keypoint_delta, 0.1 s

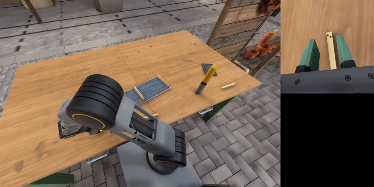R -189 598 266, 62 64 46, 60 0 -80, 34. Base. Camera 665, 0 79 61, 100 0 0

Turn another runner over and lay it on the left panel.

R500500498500500500500500500
